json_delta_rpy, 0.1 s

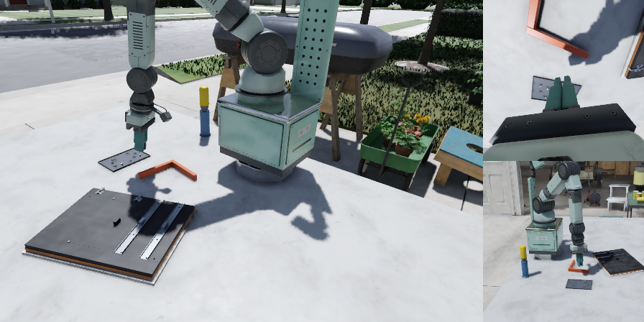R 274 -301 84, 9 -13 -99, 89 45 2, 6. Camera 778 489 527, -70 -53 -48, -61 79 3

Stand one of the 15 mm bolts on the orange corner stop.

{"arm": {"position": {"x": -0.8, "y": 10.3, "z": -1.4}, "rotation": {"roll": -2.9, "pitch": -1.4, "yaw": -6.2}, "grip": 0.04}}
